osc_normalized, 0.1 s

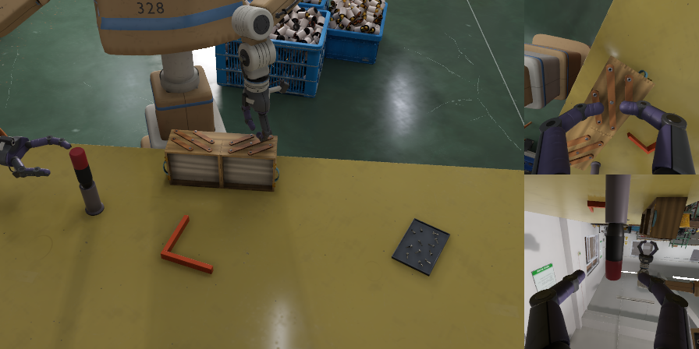R 422 -360 929, 49 87 1, -87 49 0, 79, tips 0 -48 146, 0 48 147. L 440 136 917, 0 -1 -100, 97 23 0, 20, tips 0 19 130, 0 -18 130. Base. Camera 1437 -134 1781, -69 20 -70, 27 96 1

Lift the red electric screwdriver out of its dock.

[0.019, 0.029, 0.001, 0.000, 0.000, 0.000, -0.26, 0.000, 0.000, 0.000, 0.000, 0.000, 0.000, -0.034, 0.099, 0.056, 0.000, 0.000, 0.000, 0.68, 0.000, 0.000, 0.000, 0.000, 0.000, 0.000, 0.000, 0.000, 0.000]
